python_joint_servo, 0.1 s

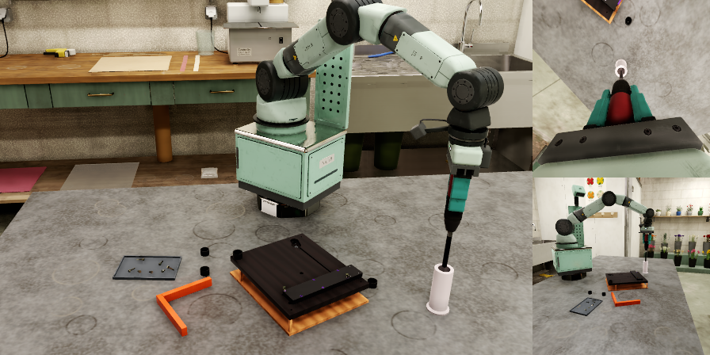R joints -67 52 8 61 -7 68 -41, 203 558 264, -1 -1 -100, -90 -44 1, 34. Camera 1141 840 712, -71 -58 -40, -63 78 0
arm.servo_j([-1.171, 0.906, 0.140, 1.063, -0.119, 1.183, -0.723])
arm.gripper.move(0.034)

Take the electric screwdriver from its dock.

arm.servo_j([-1.172, 0.886, 0.144, 1.040, -0.118, 1.226, -0.722])
arm.gripper.move(0.024)
